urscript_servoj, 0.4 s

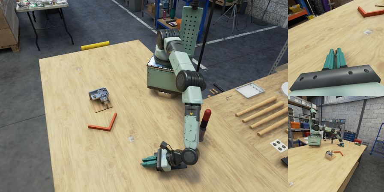R joints -31 92 -15 47 -46 72 -47, 599 35 18, 20 -86 -47, -97 -22 0, 11. Camera 1030 166 841, -71 -24 -66, -32 95 1
servoj([-0.5384, 1.5978, -0.2613, 0.8209, -0.8102, 1.2485, -0.8167])
rq_move(225)

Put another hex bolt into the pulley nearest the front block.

servoj([-0.5437, 1.5652, -0.2634, 0.8622, -0.8118, 1.2400, -0.8130])
rq_move(255)
